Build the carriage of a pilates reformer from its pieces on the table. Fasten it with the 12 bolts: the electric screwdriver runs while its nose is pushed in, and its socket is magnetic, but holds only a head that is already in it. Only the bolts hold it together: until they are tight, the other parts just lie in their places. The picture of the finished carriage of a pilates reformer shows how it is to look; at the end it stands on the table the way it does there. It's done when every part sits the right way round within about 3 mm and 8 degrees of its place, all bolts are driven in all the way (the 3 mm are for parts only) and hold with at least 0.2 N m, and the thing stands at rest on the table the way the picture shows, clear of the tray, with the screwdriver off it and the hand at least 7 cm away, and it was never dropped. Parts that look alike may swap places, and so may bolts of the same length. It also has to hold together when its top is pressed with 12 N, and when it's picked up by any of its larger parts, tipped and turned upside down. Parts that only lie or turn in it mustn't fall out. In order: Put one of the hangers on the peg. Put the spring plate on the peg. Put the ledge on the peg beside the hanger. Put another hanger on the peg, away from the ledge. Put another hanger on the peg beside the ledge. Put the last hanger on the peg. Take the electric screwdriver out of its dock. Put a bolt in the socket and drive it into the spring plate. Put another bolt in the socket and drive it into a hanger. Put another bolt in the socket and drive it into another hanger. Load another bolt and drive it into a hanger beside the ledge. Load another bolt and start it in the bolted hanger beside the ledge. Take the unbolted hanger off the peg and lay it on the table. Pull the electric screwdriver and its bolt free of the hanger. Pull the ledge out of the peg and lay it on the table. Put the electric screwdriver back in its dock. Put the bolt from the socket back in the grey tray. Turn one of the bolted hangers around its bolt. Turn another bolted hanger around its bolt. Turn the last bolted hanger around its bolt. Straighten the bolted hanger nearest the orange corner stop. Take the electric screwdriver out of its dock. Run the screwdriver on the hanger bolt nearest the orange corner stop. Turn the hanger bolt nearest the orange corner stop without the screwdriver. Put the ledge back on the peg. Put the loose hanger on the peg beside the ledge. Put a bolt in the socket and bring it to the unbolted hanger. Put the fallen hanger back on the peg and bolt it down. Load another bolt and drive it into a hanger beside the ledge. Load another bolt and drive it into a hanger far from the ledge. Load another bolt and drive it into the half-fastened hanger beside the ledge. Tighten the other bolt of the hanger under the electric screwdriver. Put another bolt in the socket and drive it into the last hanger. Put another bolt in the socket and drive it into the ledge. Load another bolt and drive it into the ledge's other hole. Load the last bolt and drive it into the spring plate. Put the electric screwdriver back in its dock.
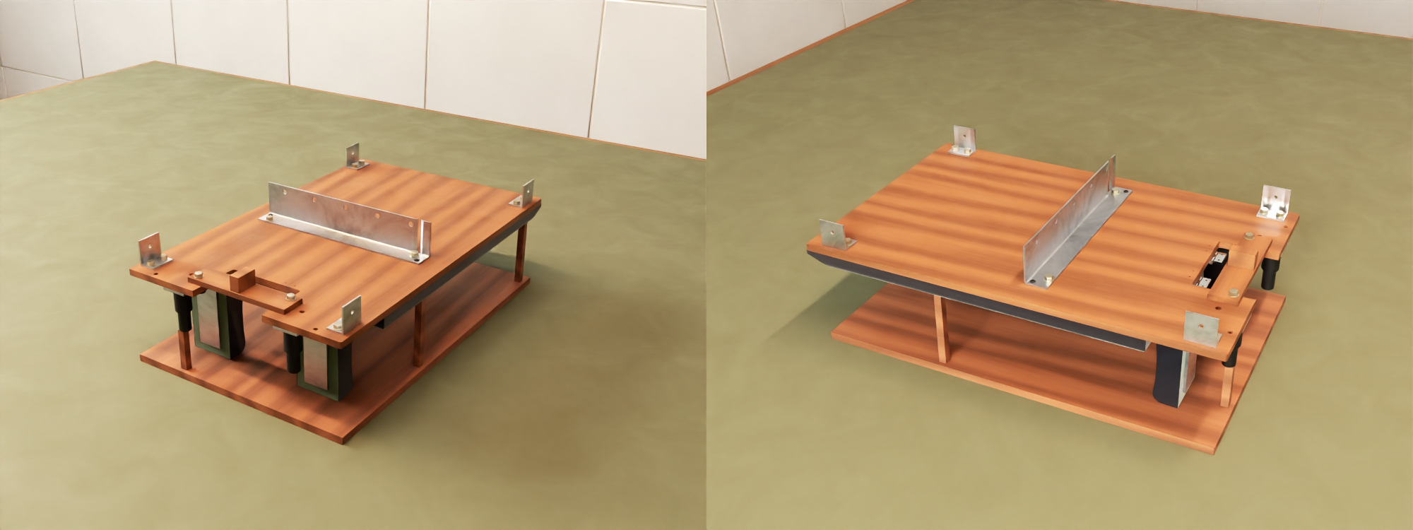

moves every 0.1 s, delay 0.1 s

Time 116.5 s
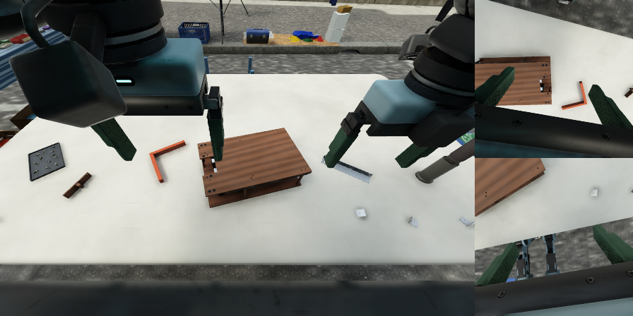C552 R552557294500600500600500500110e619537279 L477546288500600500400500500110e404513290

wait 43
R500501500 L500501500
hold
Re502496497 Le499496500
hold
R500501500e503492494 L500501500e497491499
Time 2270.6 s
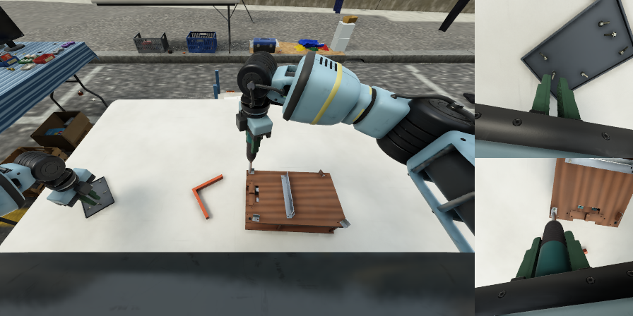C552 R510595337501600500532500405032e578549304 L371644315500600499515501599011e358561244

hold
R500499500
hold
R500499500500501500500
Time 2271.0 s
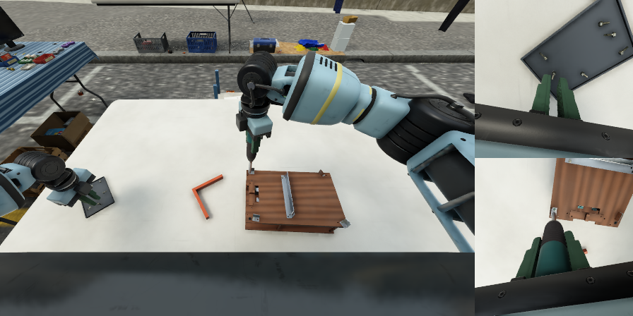C552 R510595337501600500532500405032e578549304 L371644315500600499515501599011e358561244

R500503500
R500508500
R500505500
R500498500
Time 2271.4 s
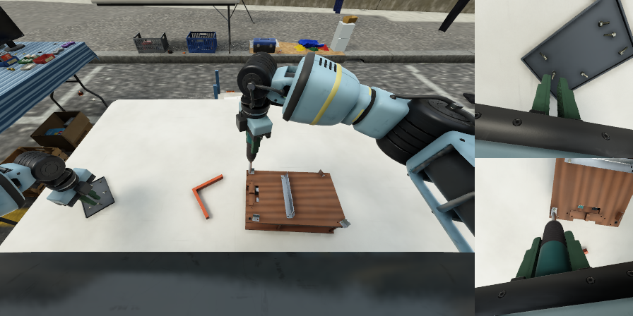C552 R510596337501600500532500405032e578550304 L371644315500600499515501599011e358561244

R500496500
R500497500
R500498500500501500500
R500498500
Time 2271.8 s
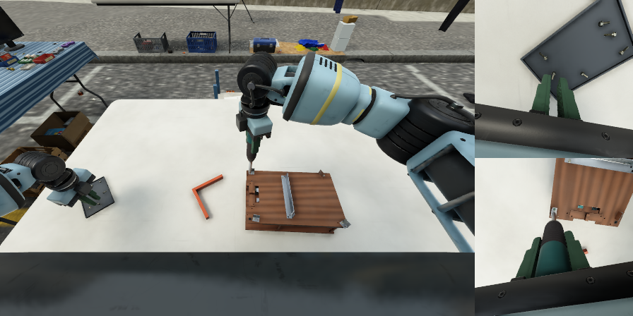C552 R510595337501600500532500405032e578549304 L371644315500600499515501599011e358561244

hold
hold
hold
hold
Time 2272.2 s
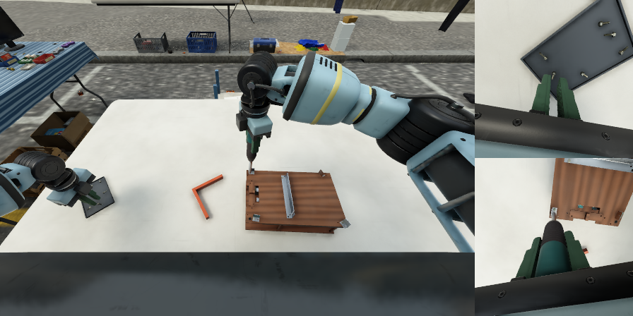C552 R510595337501600500531500405032e578549304 L371644315500600499515501599011e358561244

hold
hold
hold
hold
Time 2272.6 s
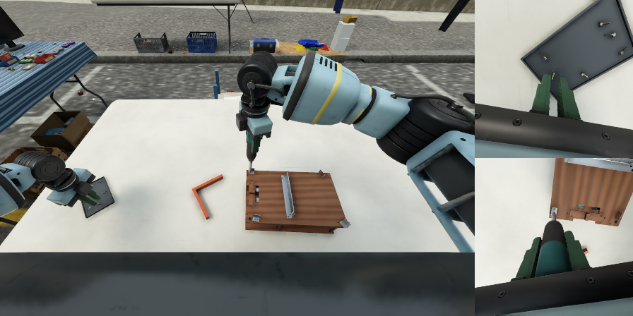C552 R510595337501600500531500405032e578549304 L370644315500600499515501599011e358561244

hold
hold
hold
hold
hold
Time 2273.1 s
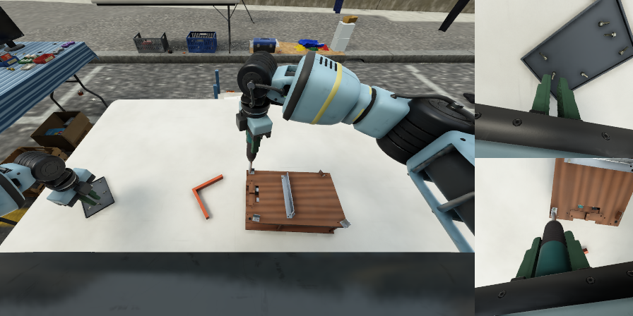C552 R510595337501600500531500405032e578549304 L371644315500600499515501599011e358561244

hold
hold
hold
hold
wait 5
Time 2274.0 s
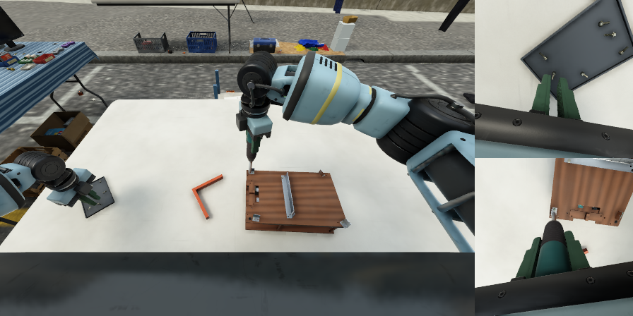C552 R510595337501600500531500405032e578549304 L371644315500600499515501599011e358561244

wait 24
R500501500
R500506500
R500507500
R500501501
R500499501500500500500
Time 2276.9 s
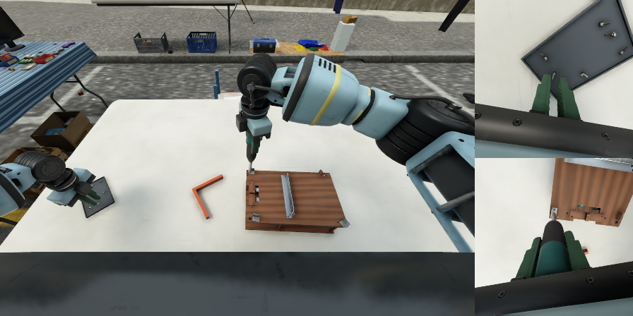C552 R510596338501600500532500405032e578549304 L371644315500600499515501599011e358561244

hold
hold
hold
hold
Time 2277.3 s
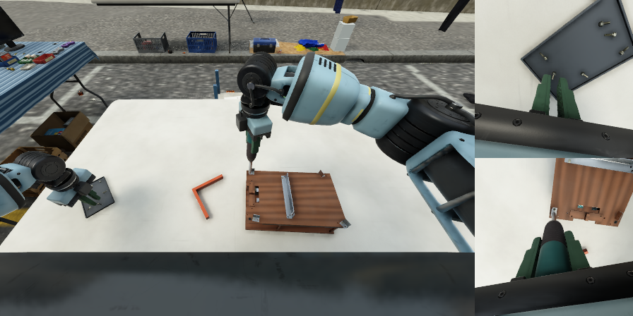C552 R510596337501600500531500405032e578549304 L371644315500600499515501599011e358561244

hold
R500501500
hold
hold
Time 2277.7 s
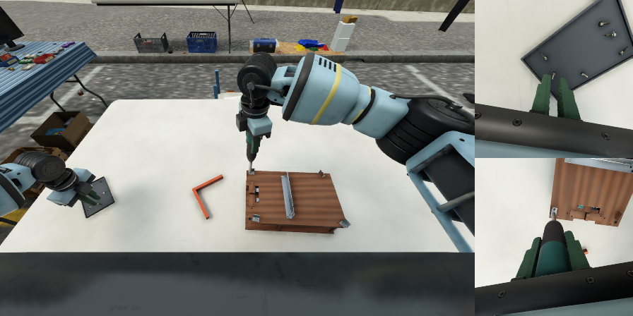C552 R510596337501600500531500405032e578549304 L371644315500600499515501599011e358561244

hold
hold
hold
hold
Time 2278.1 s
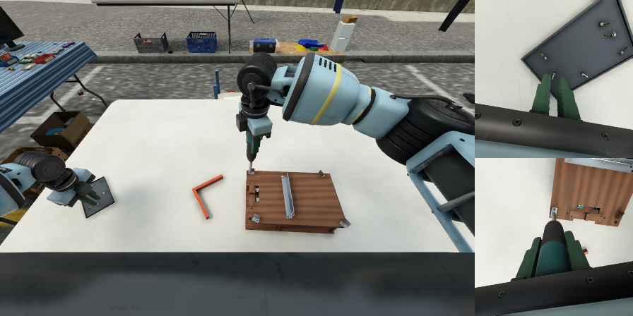C552 R510596337501600500531500405032e578549304 L371644315500600499515501599011e358561244

hold
R500500500
R500497500
R500494500
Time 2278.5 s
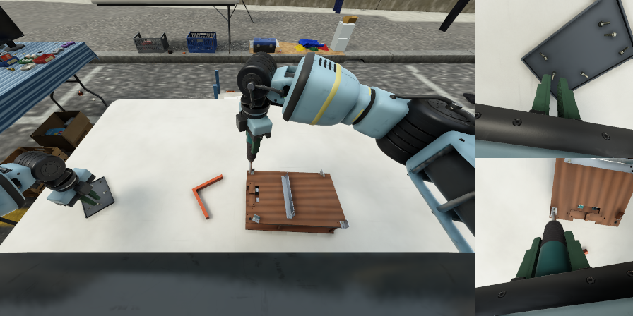C552 R510596337501600500531500405032e578549304 L371644315500600499515501599011e358561244

hold
hold
hold
hold
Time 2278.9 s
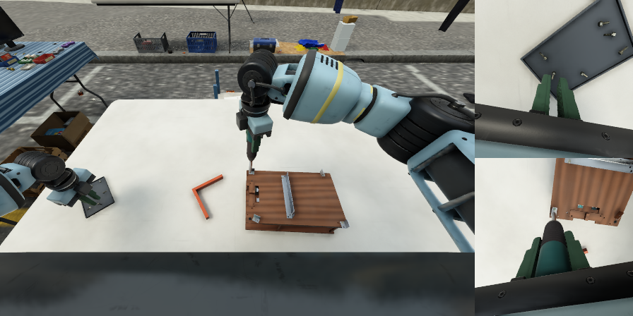C552 R510594337501600500531500405032e578549304 L371644315500600499515501599011e358561244

hold
hold
hold
hold
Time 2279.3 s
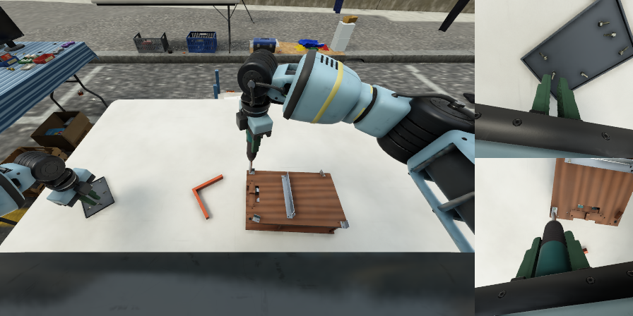C552 R510595337501600500531500405032e578549304 L370644315500600499515501599011e358561244

hold
hold
hold
hold
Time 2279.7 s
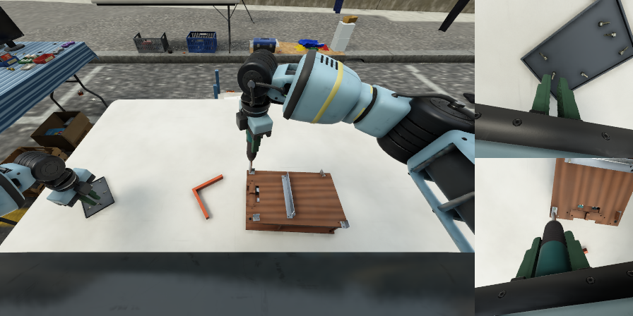C552 R510595337501600500531500405032e578549304 L371644315500600499515501599011e358561244

hold
hold
hold
hold
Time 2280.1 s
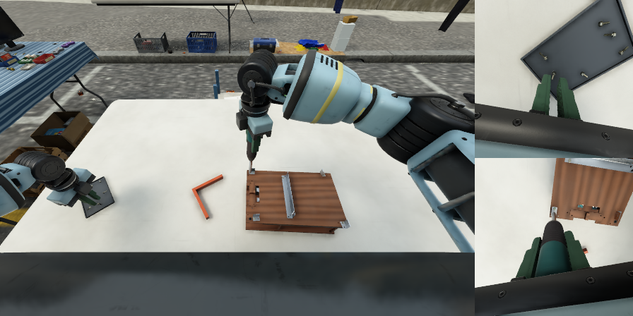C552 R510595337501600500531500405032e578549304 L371644315500600499515501599011e358561244

hold
hold
hold
hold
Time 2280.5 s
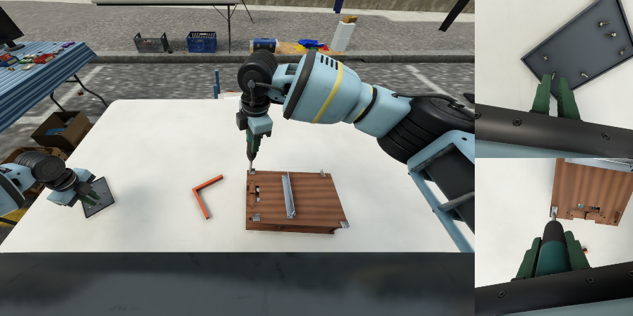C552 R510595337501600500531500405032e578549304 L371644315500600499515501599011e358561244

hold
hold
hold
hold
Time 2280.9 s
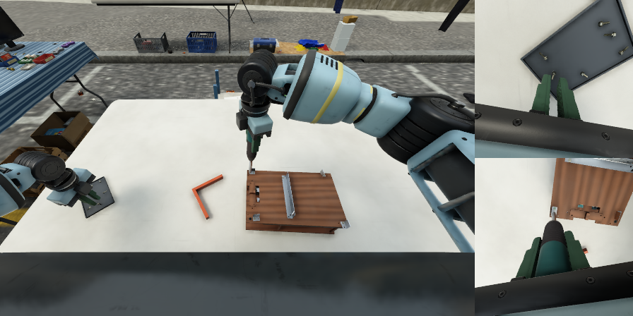C552 R510595337501600500531500405032e578549304 L371644315500600499515501599011e358561244

hold
hold
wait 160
L500500500500500500503
R500496500 L499499501500501500500
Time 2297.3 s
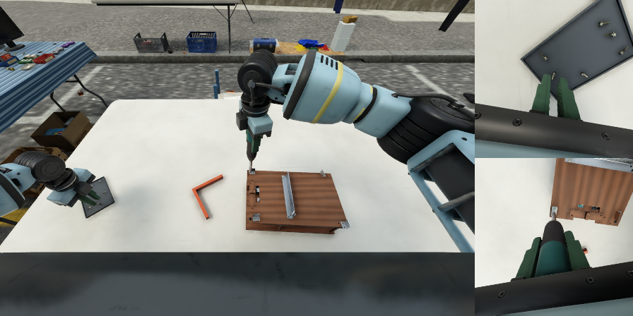C552 R510595337501600500531500405032e578549304 L370644315500600499516501599014e358561244

R500493500 L497498503500503500496
R500490500 L494497506500508500500
R500488500 L491496509500513500500
R500486500 L488494512500519500500
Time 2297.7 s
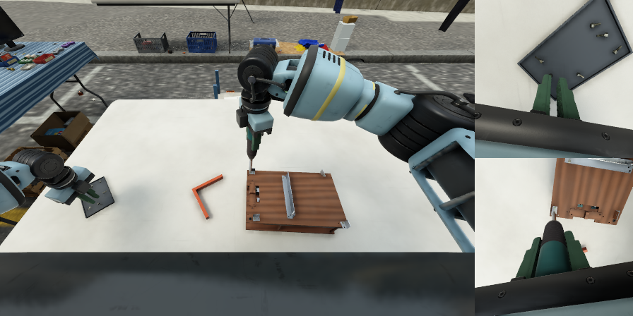C552 R510591337501600500531500405032e578547304 L368643318500600499526501596010e358562246

R500487500 L486493514500526500500
R499485500 L485493515500530500500
R499479500 L485493515500531500503
R500478499e500481500 L484494515500531500500
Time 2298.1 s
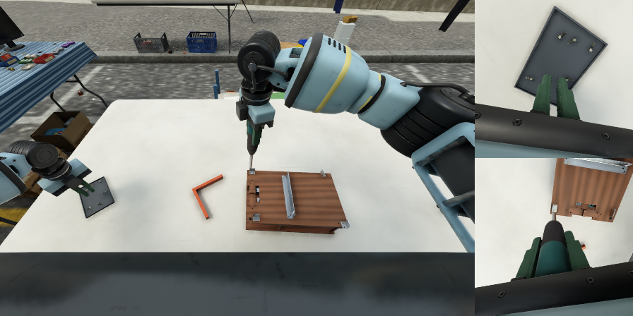C552 R510584337501600500531500405032e578543304 L362640324500600499563500578013e360563250

R500484499 L483496516500530500496
R501492500e501489500 L485502515501524501500
R500496500 L489510511501516501500
L493512507500508500500
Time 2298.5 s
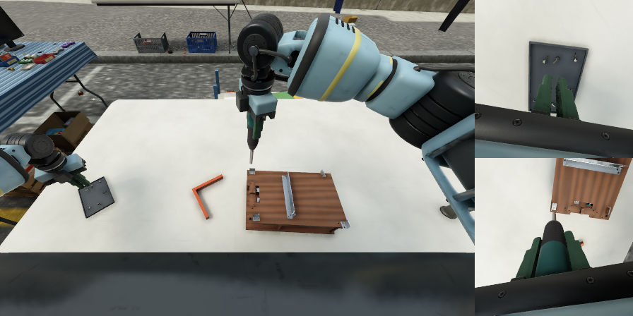C552 R510580337501600500531500405032e578538304 L355642330500600499587500549009e363566256

L496509503
L500506501
L500503500
L500502500
